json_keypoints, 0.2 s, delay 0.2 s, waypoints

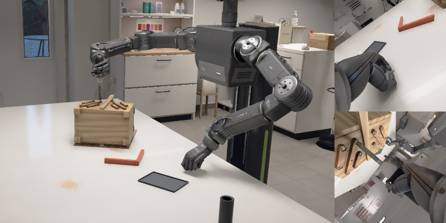R 559 -230 292, 78 59 -22, -62 76 -18, 0, tips 13 39 102, 17 48 104, 4 28 97, -11 39 103, -24 40 91. L 342 223 0, -1 -23 -97, -100 1 0, 3, tips 14 -28 90, 15 -51 92, 6 -37 63, -8 -34 55, -18 -32 50. Base. Camera 1152 1484 622, -47 -84 -26, -88 48 4
{"right": {"points": [466.0, -300.0, 318.2, 565.7, -237.2, 293.5, 553.3, -222.0, 289.9], "thumb": [13.3, 39.1, 102.0], "index": [16.8, 47.6, 104.4], "middle": [4.5, 28.2, 97.5], "ring": [-10.5, 39.1, 102.6], "little": [-23.8, 39.9, 91.2]}, "left": {"points": [342.2, 249.5, 117.1, 330.2, 222.7, 0.2, 353.0, 222.4, 0.2], "thumb": [14.3, -28.3, 90.0], "index": [14.9, -50.9, 92.0], "middle": [5.5, -36.6, 62.6], "ring": [-8.4, -33.6, 55.4], "little": [-17.7, -32.3, 49.9]}, "base": [0.0, 0.0, 0.000]}

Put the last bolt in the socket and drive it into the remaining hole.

{"right": {"points": [466.1, -300.1, 319.1, 565.7, -237.3, 293.9, 553.2, -222.1, 290.4], "thumb": [10.2, 49.9, 97.1], "index": [17.1, 38.8, 101.7], "middle": [4.9, 26.7, 96.7], "little": [-23.6, 38.4, 90.9]}, "left": {"points": [342.1, 248.9, 114.3, 330.3, 222.0, -2.6, 352.6, 221.7, -2.6], "thumb": [14.3, -28.4, 89.9], "index": [14.8, -50.7, 92.0], "middle": [5.5, -36.9, 61.9], "ring": [-8.4, -33.5, 55.3], "little": [-17.5, -32.4, 50.1]}, "base": [-0.3, 0.0, 0.000]}
